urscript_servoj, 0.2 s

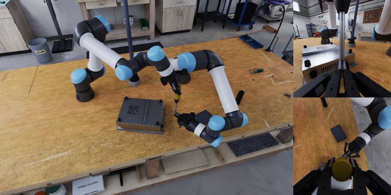R joints 36 21 80 122 71 -39, 516 171 315, 9 47 -88, 98 -20 0, 36. L joints -2 54 68 32 60 0, 535 183 107, -85 -52 0, -52 85 1, 1. Camera 1235 -184 999, -71 17 -69, 25 97 -2
servoj([0.6228, 0.3671, 1.3878, 2.1350, 1.2339, -0.6848]) # right
rq_move(148) # right
servoj([-0.0377, 0.9435, 1.1827, 0.5593, 1.0497, 0.0059]) # left
rq_move(251) # left

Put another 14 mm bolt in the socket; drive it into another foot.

servoj([0.6234, 0.3672, 1.3859, 2.1320, 1.2355, -0.6841]) # right
rq_move(177) # right
rq_move(206) # left
